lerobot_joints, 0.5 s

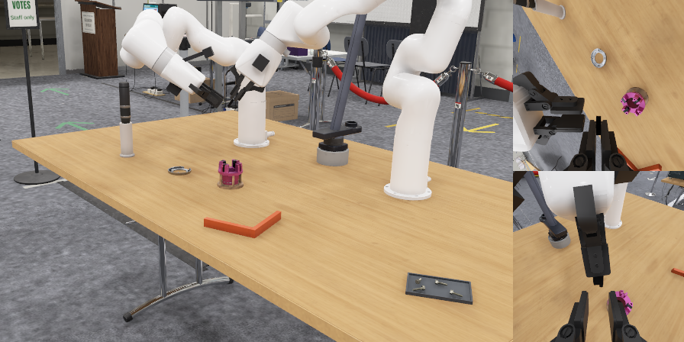R joints 124 -66 -87 113 -12 80 -91, 403 -89 233, -61 54 -58, 66 75 0, 25. L joints 22 -21 33 145 -13 21 120, 350 -46 248, 51 -28 -81, -63 52 -57, 6. Camera 1348 1200 510, -62 -73 -29, -76 65 2
{"right_j1.pos": 123.7, "right_j2.pos": -65.8, "right_j3.pos": -87.5, "right_j4.pos": 113.2, "right_j5.pos": -12.0, "right_j6.pos": 79.8, "right_j7.pos": -91.3, "right_grip.pos": 28, "left_j1.pos": 22.1, "left_j2.pos": -20.5, "left_j3.pos": 32.9, "left_j4.pos": 144.7, "left_j5.pos": -13.0, "left_j6.pos": 21.4, "left_j7.pos": 119.6, "left_grip.pos": 6}

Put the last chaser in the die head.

{"right_j1.pos": 101.6, "right_j2.pos": -50.9, "right_j3.pos": -81.7, "right_j4.pos": 134.1, "right_j5.pos": -20.5, "right_j6.pos": 54.9, "right_j7.pos": -73.3, "right_grip.pos": 86, "left_j1.pos": 14.4, "left_j2.pos": -10.8, "left_j3.pos": 38.6, "left_j4.pos": 136.1, "left_j5.pos": -14.3, "left_j6.pos": 36.0, "left_j7.pos": 134.3, "left_grip.pos": 0}
